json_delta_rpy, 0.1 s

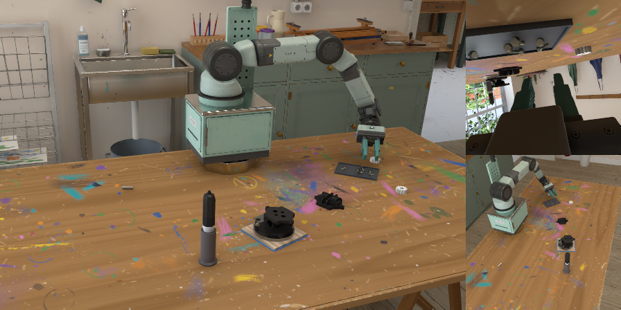R 217 456 69, 76 -42 -49, 48 88 -1, 30. Camera 1626 -619 775, -86 34 -39, 35 94 4

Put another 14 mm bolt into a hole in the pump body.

{"arm": {"position": {"x": -1.6, "y": 1.1, "z": -3.8}}}
